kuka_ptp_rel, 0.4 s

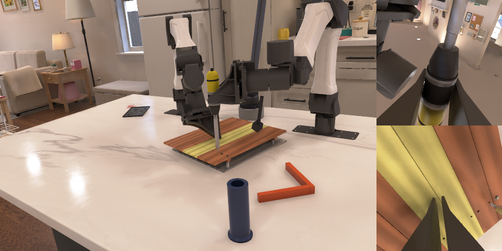R joints 44 26 92 39 84 76, 347 67 55, 20 35 -92, 47 79 40, 8. L joints 7 -3 138 -45 33 0, 428 113 195, 44 -90 0, 90 44 0, 32. Camera 1110 585 411, -73 -60 -32, -61 79 -10

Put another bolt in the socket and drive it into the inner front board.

R: GRIP(7.8)
L: PTP_REL {A1 0.00, A2 0.01, A3 0.39, A4 -0.38, A5 0.00, A6 0.00}
L: GRIP(26.5)
